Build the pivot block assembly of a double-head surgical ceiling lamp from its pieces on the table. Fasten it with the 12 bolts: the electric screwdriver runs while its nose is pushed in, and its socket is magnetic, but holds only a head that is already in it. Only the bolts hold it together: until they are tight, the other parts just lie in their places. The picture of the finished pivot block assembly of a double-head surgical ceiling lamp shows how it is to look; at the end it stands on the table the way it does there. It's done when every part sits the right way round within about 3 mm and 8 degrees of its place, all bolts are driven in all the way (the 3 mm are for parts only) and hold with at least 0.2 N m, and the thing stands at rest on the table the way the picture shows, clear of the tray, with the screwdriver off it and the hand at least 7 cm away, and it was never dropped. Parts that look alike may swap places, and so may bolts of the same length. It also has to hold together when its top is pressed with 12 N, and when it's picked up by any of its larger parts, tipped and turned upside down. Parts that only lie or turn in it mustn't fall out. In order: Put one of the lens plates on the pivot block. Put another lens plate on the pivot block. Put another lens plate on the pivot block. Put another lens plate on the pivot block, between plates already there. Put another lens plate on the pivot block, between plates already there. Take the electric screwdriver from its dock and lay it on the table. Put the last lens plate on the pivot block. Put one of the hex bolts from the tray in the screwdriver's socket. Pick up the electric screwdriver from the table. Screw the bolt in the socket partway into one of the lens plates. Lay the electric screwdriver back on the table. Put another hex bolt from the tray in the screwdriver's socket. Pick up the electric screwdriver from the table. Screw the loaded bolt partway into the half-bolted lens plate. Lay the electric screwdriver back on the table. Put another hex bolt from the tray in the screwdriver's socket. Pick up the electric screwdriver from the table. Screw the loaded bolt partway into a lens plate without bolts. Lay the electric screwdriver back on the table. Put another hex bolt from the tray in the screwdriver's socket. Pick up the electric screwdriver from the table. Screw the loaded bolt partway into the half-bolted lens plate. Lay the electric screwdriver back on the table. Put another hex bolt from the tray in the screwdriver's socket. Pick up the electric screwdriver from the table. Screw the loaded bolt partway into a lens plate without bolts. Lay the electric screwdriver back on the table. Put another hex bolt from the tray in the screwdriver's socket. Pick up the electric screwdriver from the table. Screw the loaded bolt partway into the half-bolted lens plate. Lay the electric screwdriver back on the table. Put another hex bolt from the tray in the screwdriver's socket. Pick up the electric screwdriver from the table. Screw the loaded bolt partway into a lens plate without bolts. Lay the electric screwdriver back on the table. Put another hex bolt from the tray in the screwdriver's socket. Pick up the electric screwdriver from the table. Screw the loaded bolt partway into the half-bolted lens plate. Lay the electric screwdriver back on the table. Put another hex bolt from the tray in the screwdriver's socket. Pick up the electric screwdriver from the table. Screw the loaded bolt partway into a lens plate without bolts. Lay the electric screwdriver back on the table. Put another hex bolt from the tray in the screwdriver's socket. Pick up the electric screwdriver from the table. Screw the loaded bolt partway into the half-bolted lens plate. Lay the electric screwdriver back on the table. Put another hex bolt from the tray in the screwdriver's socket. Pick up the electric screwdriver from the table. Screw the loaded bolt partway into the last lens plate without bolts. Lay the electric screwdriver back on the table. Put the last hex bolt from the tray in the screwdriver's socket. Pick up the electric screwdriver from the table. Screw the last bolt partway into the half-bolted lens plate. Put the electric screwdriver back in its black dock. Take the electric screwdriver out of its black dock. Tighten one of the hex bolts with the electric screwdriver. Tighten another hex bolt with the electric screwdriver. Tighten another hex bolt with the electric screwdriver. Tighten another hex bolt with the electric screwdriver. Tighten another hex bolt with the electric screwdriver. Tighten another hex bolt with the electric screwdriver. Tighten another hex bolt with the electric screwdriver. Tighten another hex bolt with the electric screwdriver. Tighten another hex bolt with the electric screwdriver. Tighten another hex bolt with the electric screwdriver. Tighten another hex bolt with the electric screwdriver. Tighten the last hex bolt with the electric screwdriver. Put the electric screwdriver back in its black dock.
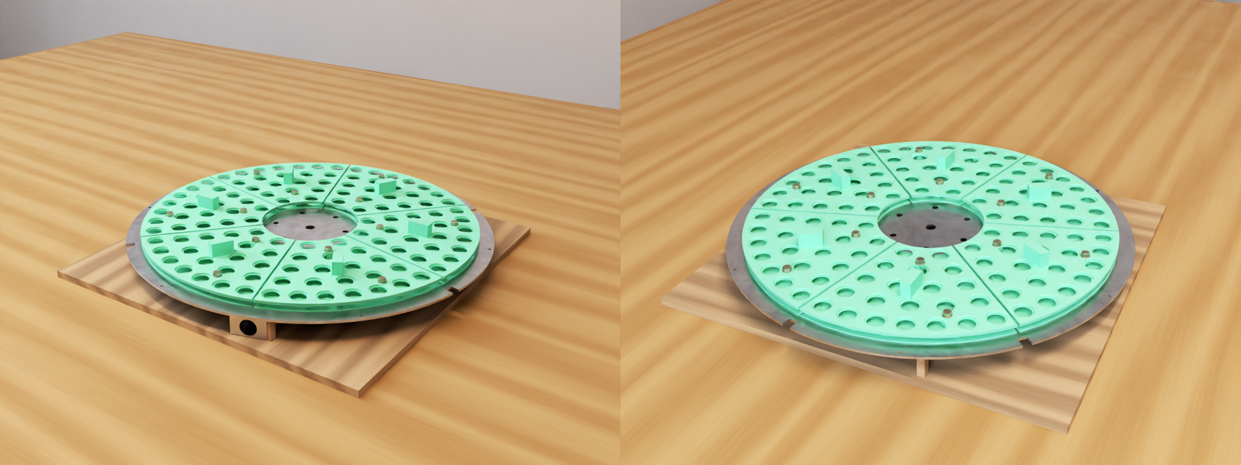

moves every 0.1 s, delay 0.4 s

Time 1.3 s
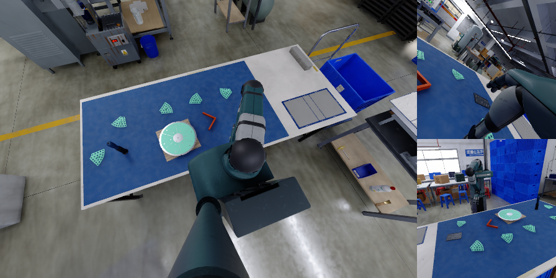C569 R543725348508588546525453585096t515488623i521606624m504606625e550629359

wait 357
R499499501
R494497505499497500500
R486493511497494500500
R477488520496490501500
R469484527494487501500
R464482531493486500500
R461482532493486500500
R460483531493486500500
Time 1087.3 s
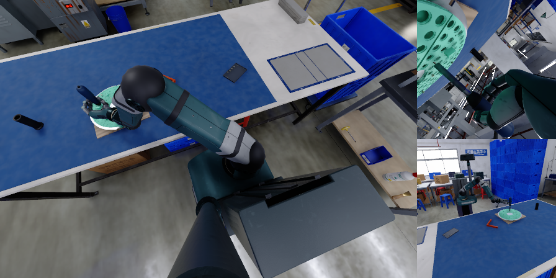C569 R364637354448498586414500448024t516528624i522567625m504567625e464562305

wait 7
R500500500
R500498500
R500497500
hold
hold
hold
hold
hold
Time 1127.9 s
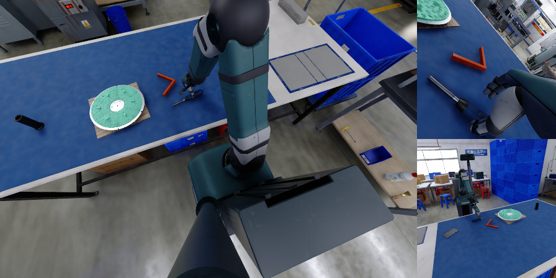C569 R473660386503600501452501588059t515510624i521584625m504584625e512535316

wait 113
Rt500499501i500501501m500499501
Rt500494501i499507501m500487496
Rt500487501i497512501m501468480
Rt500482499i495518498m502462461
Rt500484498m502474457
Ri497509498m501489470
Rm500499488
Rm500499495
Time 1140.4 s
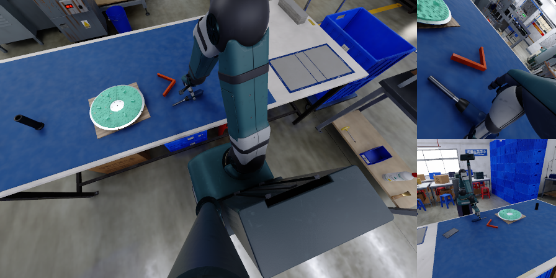C569 R473660386503600501452501588071t515489623i515605624m506544577e512535316

hold
R501499501500501501500t500508501i500492501
R505498506500503501500t501516501i500483500
R511496513500506502500t500515499i500484497
R521497525500511503500t500512495i500486490
R530498535500515505500t500511488i501487484
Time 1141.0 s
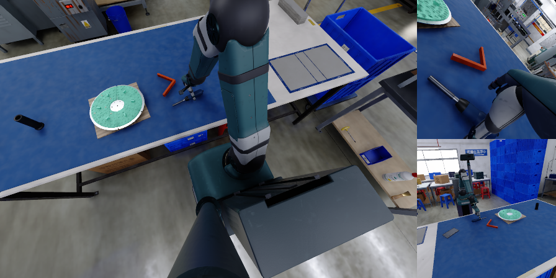C569 R473660386503600501452501588071t515488623i515605624m506543574e511535316

R536500540501517506500t501511484i501489486
R539501539501518506500t501510487i501490492
R542501539501518506500t501512492i501491498
R544501539501517506500t500510497i501488500
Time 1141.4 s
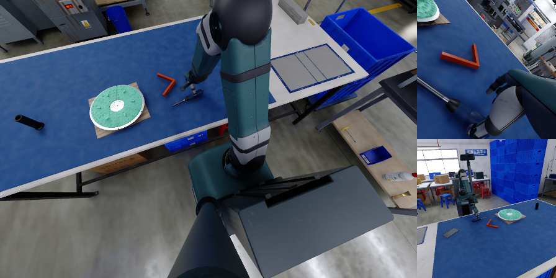C569 R477658392500600501460499592045t515505623i515586621m506543574e513536318

R546501536502517505500t501512499i501489500
R548500533502517505500i501495500
R550501531502517505500i501496500
R551502530503516505500t500505500i500498500
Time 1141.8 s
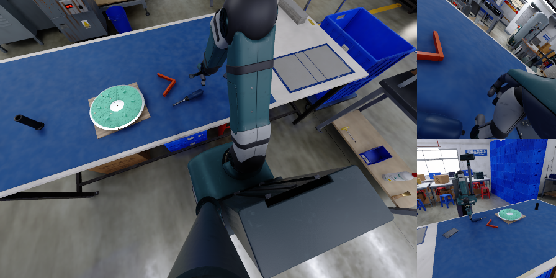C569 R492659408492600502485496599025t517518607i517572608m506543574e518539325

R552502528503516505500t500497499i501495498m500500499
R552501526503516505500t500503497i501490495m500500497
R549502523503515505500t501509494i503486492
R545507520502513504500t501512495m500500497
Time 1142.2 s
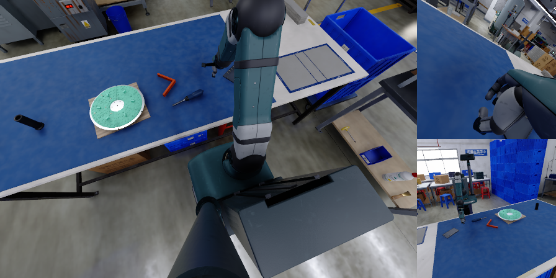C569 R510659422485599507510494599009t517530606i518563608m506543574e525543331

R534515514502509503500t500498503i498507504m500500502
R522521509502505501500t500496504i497511506m500500503
R511521504501502500500
R505516501500501500500
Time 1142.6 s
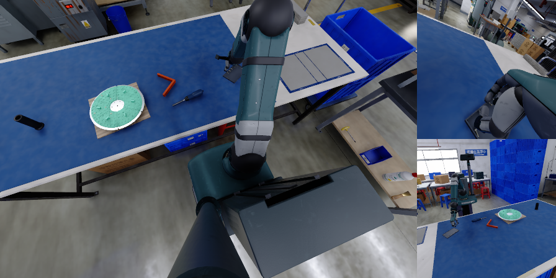C569 R530660433480597515532493594000t518533604i520554604m506543572e533547337

R502509500
hold
hold
hold
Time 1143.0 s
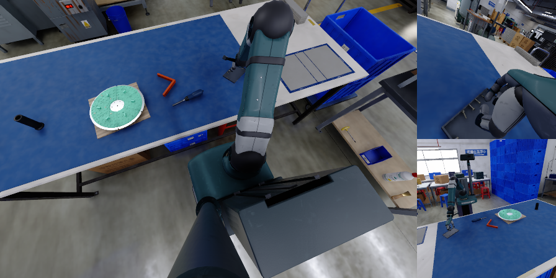C569 R540667438478596518541492591003t518534606i518560607m506543574e537554342

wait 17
R497502502
R493506505500499500500
R490510507500498500500
R489512508500498500500
